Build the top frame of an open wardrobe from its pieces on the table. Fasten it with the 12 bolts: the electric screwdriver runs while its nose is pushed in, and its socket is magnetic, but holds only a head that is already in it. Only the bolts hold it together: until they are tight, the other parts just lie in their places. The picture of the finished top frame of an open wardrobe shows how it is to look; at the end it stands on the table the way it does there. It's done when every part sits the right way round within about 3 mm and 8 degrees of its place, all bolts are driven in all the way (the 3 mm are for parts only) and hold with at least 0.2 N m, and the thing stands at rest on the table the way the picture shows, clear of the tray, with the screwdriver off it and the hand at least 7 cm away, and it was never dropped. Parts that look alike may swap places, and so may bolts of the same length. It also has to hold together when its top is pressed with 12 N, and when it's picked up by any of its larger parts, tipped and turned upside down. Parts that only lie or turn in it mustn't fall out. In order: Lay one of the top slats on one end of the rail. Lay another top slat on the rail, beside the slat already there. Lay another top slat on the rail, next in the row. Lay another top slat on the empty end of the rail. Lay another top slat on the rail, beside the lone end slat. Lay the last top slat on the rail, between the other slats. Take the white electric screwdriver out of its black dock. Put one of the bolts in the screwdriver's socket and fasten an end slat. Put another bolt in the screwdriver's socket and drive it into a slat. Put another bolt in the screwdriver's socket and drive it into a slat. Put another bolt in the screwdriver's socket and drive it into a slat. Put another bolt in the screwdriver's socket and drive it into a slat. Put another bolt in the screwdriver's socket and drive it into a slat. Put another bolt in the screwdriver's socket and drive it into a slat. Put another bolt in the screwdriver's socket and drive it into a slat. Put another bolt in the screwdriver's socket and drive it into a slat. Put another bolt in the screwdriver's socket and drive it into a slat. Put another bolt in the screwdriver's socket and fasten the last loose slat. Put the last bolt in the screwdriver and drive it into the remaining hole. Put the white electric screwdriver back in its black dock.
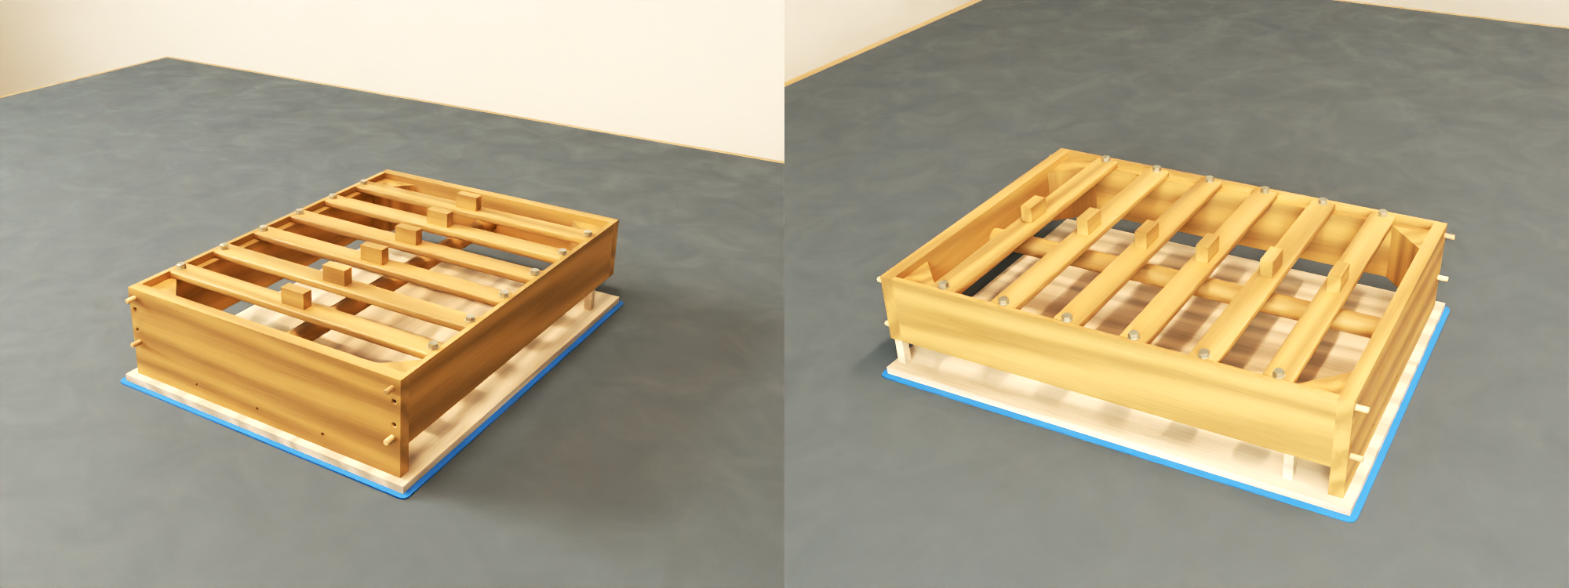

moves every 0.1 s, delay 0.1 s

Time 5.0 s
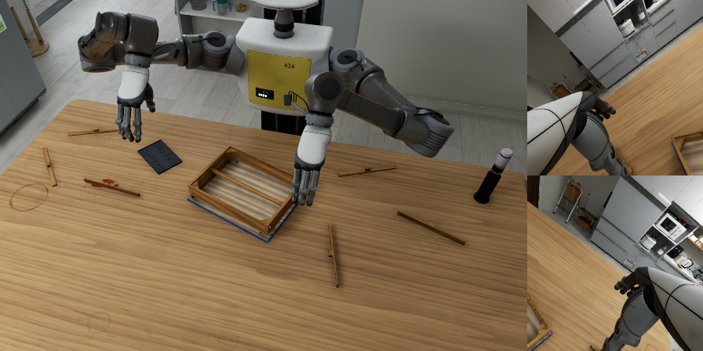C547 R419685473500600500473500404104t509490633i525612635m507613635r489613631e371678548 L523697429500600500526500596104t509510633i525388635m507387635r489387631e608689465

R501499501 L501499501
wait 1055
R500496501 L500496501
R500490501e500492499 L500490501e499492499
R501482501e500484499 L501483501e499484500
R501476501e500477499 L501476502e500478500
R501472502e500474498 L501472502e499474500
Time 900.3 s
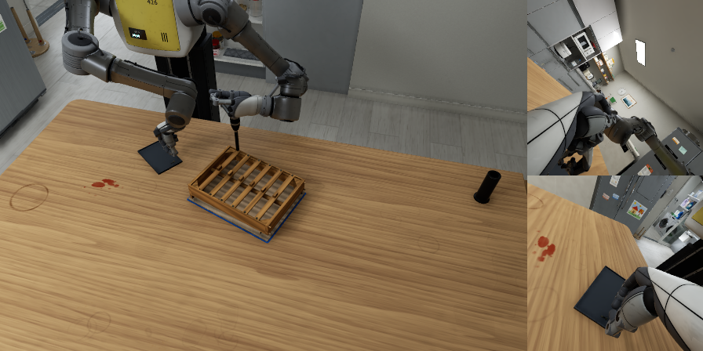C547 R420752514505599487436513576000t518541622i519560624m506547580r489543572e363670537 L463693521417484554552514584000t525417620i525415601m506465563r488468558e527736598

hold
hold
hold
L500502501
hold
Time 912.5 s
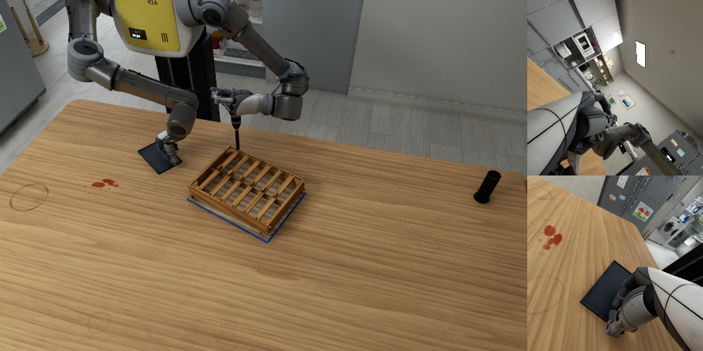C547 R419762513505599488432512572000t518541622i519560624m506547580r489543572e364677538 L464691521417482554552513584000t525417620i525415601m505465563r488468558e527735597

hold
hold
R500499501
hold
Ri499500500
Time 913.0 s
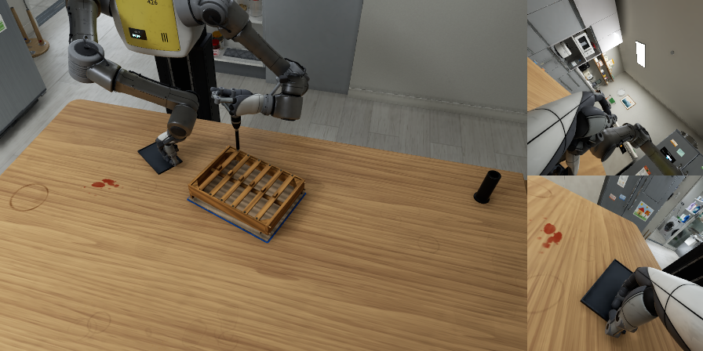C547 R419763513505599488432512572000t518541622i519560624m506547580r489543572e364677538 L464691521417482554552513584000t525417620i525415601m505465563r488468558e527735597

hold
hold
Ri499501500
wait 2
R499500501
R499501501t500501500
R499502501t501504500i501496500
R499502501t501505500
R499502501i500496501
Rt500502499i499500500
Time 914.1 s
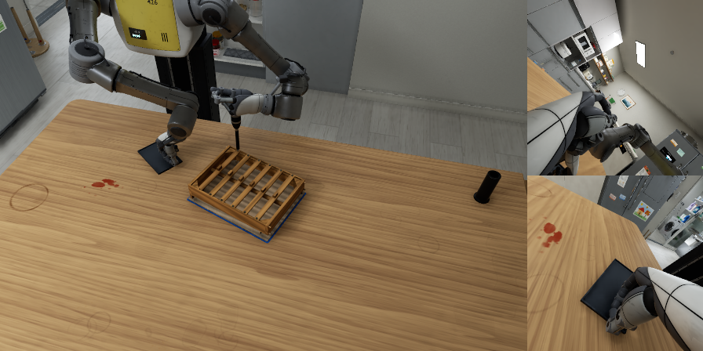C547 R419764513505599488432512572000t519545623i520557623m506547580r489543572e365678538 L464691521417482554552513584000t525417620i525415601m505465563r488468558e527735597

Rt500504498i500498499m500500498r500500498
Rt501506497i501497498m500500496r500500497
Rr500500497
Rt500506498m500500497r500500497e498516502
Rt500506498m500500497r500500497
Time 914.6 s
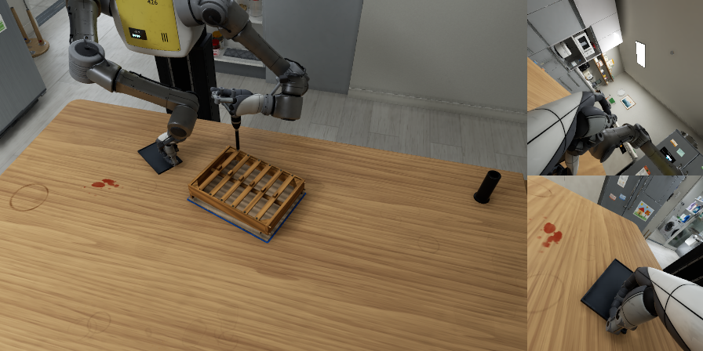C547 R419764513505599488432512572000t519545622i520557622m507547576r489543568e364678538 L464691521417482554552514584000t525417620i525415601m505465563r488468558e527735597

Rt500506498m500500497r500500497
Rt500506498m500500497r500500497
Rt500505498i500496498m500500497r500501497
Rt500505498m500500497r500501497
Rt500505498m500500497r500501497
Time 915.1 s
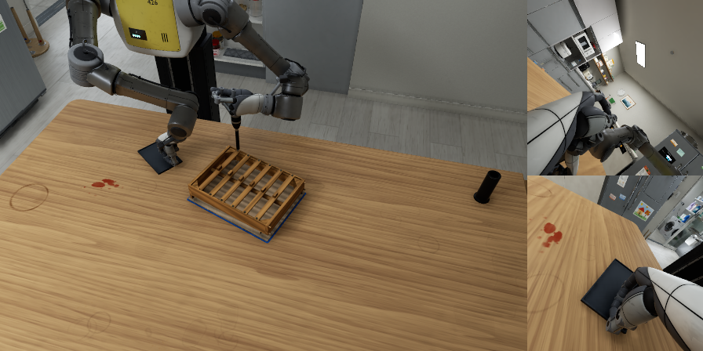C547 R419764513505599488432512572000t519545622i520557622m507547571r489544563e363681538 L464691521417482554552513584000t525417620i525415601m505465563r488468558e527735597

Rt500506498m500501497r500501498
Rt500506498
Rt500506498r500502499
Rt500506498
Rt500506498
Rt500506498
Rt500506498
Rt500506498
Rt500506498
Rt500506498
Rt500506498
Rt500506498
Rt500506498
Rt500506498
Rt500505498
Rt500505498
Rt500506498
Rt500506498
Rt500506498
Rt500505498
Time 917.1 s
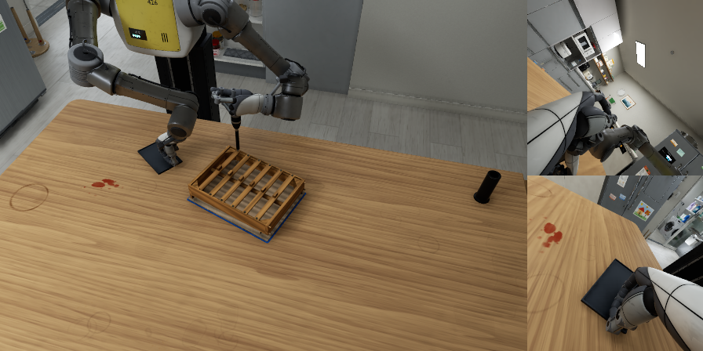C547 R418764513505599488432512572000t519545622i520557622m507548568r489547560e363681538 L464691521417482554552513584000t525417620i525415601m505465563r488468558e527735597

Rt500505498
Rt500505498
Rt500506498
Rt500506498
Rt500506498
Rt500505498
Rt500505498
Rt500505498
Rt500506498
Rt500506498
Rt500505498
Rt500505498
Rt499505498
Rt499505498
Rt499506498
Rt499506498
Rt499505498
Rt499505498
Rt499505498
Rt499505498 L499498501
R499493501t499505498 L499491500
R499485499499500500500t499506498i501496498 L497483497
R496482494493504501500t499505498 L490478488500502499500
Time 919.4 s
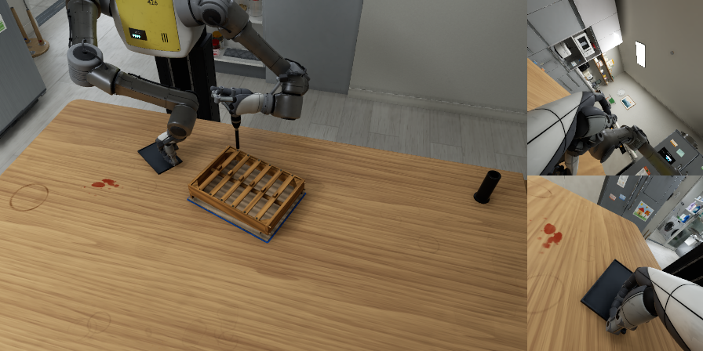C547 R418763513505599488432512572000t519545622i520557622m507548568r489547560e363681538 L464689520417482554552514584000t525417620i525415601m505465563r488468558e527735597

R492486489485509503500t499505498i501495498 L482478477500505500500
R490491484479512504500t499505498 L476478466499506500500
R491493481477513504500t499505498 L472479459499507500500
R492491481476514503500t499505498 L469478458500507499500
R492490483476515500500t499505498e495487498 L467477462500507499500
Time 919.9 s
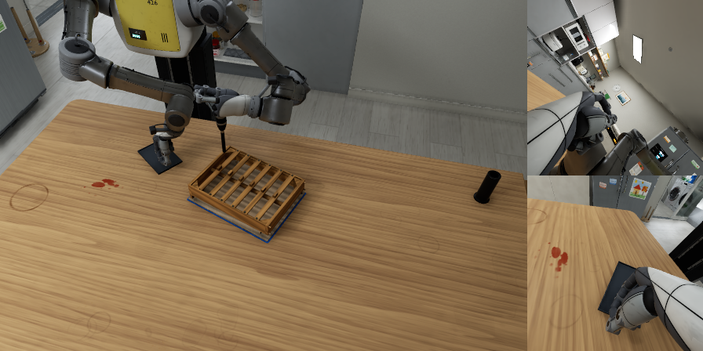C547 R415757504495591459444532577000t519545622i520557623m507548568r489547560e359675536 L454679505424482562561514578000t525417620i525415601m505465563r488468558e526730575

R493489485475515498500t499505498 L460477479500507499500
R495489487476515497500t499505498 L453479499500508499500
R497489490476515495500t499505498 L449483516500508499500
R498488491476515493500t499505498 L451485525499507500500e489501484
R498489492477515491500t499505498 L452486530500506500500
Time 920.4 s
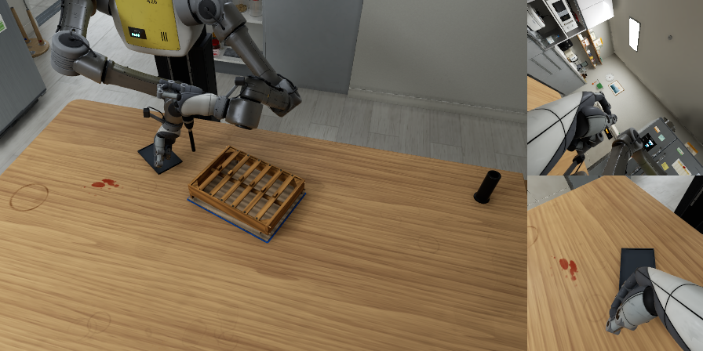C547 R412751495483567427467566568000t519545622i520557623m507548568r489547560e356669535 L432669501434482573572513568000t525417620i525415601m505465563r488468558e516725553

R499489494478515490500t499505498 L452486531500506499500
R499488496478515489500t499505498 L452485531500507499500
R499489497479515488500t499505498 L452485531499507500500
R500490499480514486500t499505498 L455487529500506500500
R500490500480514485500t499505498 L459490526500506500500
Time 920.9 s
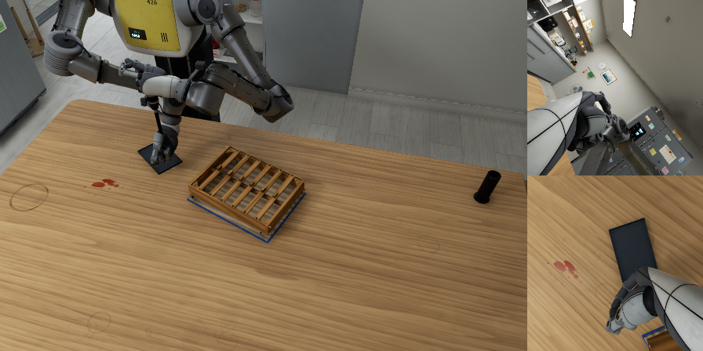C547 R411744491471540413498591542000t519545622i520557623m507548568r489547560e351669535 L409662516444483581580514558000t525417620i525415601m505465563r488468558e509724545

R500491502480514484500t499505498 L470498520
R500492503481513483500t499505498 L482506513
R500492504481513482500t499505498 L493508506499500499500
R501493506482512482500t499505498
R500493507482512481500t499505498e492515502
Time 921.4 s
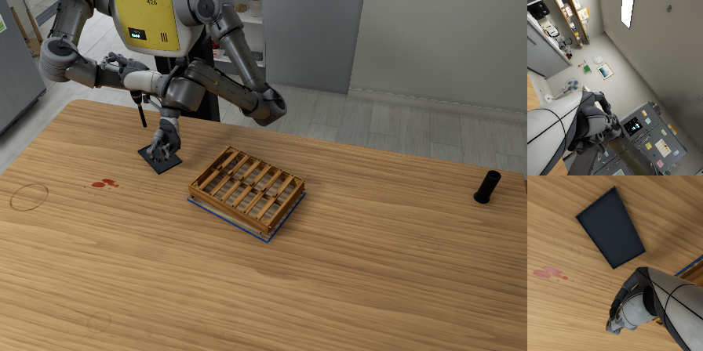C547 R411739492458521412533594507000t519545622i520557623m507548568r489547560e346674535 L399663522448482584583513554000t525417620i525415601m505465563r488468558e503726541

R499494508483511480500t499505498
R498494508483511479500t499505498
R498495509484511479500t499505498
R498495510484510479500t499505498
R498495512484509478500t499505498
